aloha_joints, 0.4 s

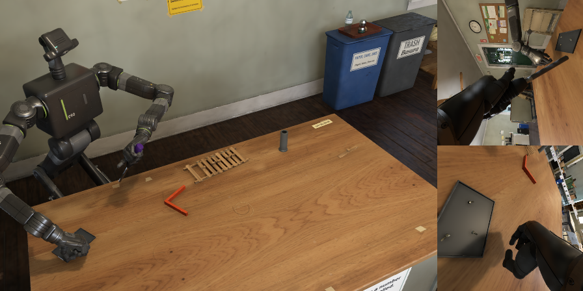R joints 62 61 -69 65 104 -54 -81, 542 -454 793, 20 -23 -95, 40 91 -14, 3, tips 18 34 107, 18 60 108, 6 43 74, -10 41 66, -22 39 59. L joints 76 21 -74 88 -99 22 122, 581 -117 1026, 71 -44 -55, 28 89 -35, 0, tips 64 -96 79, 21 -29 72, 5 -27 62, -11 -25 57, -29 -45 74. Torso joints 276. Base. Camera 1569 -866 2001, -49 64 -59, 81 58 -5
[1.333, 0.369, -1.295, 1.529, -1.733, 0.385, 2.130, 0.00, 0.064, -0.096, 0.079, 0.021, -0.029, 0.072, 0.005, -0.027, 0.062, -0.011, -0.025, 0.057, -0.029, -0.045, 0.074, 1.075, 1.062, -1.207, 1.133, 1.822, -0.942, -1.412, 0.03, 0.018, 0.034, 0.107, 0.018, 0.060, 0.108, 0.006, 0.043, 0.074, -0.010, 0.041, 0.066, -0.022, 0.039, 0.059, 0.276, 0.000, 0.000, 0.000]

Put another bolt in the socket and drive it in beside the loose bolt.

[1.331, 0.368, -1.297, 1.526, -1.727, 0.385, 2.126, 0.00, 0.064, -0.096, 0.080, 0.022, -0.029, 0.069, 0.005, -0.028, 0.061, -0.011, -0.026, 0.054, -0.029, -0.045, 0.074, 1.137, 1.009, -1.261, 1.040, 1.857, -1.194, -1.658, 0.03, 0.018, 0.034, 0.107, 0.018, 0.060, 0.108, 0.006, 0.044, 0.073, -0.010, 0.040, 0.066, -0.021, 0.039, 0.059, 0.279, 0.000, 0.000, 0.000]
